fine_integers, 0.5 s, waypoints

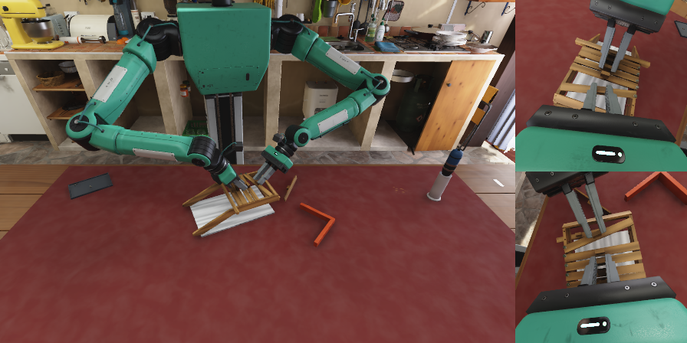R 477 -29 99, -10 57 -81, 98 18 0, 17. L 462 36 100, 29 -75 -59, -93 -36 0, 17. Base. Camera 1194 -165 700, -77 21 -60, 25 97 1
47657,-2920,9947,-16787,-20019,-5361,1657,46203,3611,9953,19995,-13733,10110,1660,0,0,0

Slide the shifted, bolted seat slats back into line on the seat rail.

47730,-2708,9772,-16851,-19964,-5385,854,46063,3661,9037,20125,-13872,9867,0,0,4,2
